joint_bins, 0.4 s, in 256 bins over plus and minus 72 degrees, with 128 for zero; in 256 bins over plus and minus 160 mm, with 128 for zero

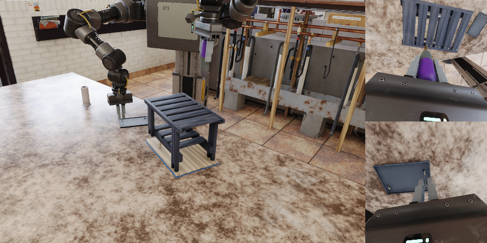R joints 86 20 -125 107 -55 -14 -51, 429 -173 43, 0 0 -100, 72 -70 0, 10. L joints 130 32 -121 104 -72 30 -66, 520 257 399, 2 -3 -100, -71 -70 1, 33. Torso joints 782. Base. Camera 1478 518 624, -85 -30 -44, -35 94 3

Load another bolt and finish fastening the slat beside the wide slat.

128 128 128 128 128 128 128 23 125 129 126 126 129 125 125 0 128 128 128 128
